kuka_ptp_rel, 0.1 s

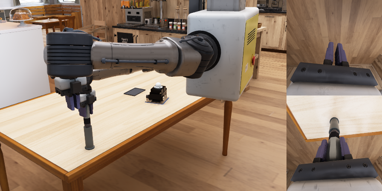R joints 68 -2 -79 52 65 -85 -117, 605 55 186, 2 -1 -100, -16 -99 0, 30. L joints 115 65 -122 121 94 -77 -153, 428 330 353, 0 0 -100, -42 -91 0, 9. Torso joints 434. Base. Camera -241 1069 733, 44 -83 -34, -89 -46 -3

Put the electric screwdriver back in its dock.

R: GRIP(45.5)
L: GRIP(9.5)
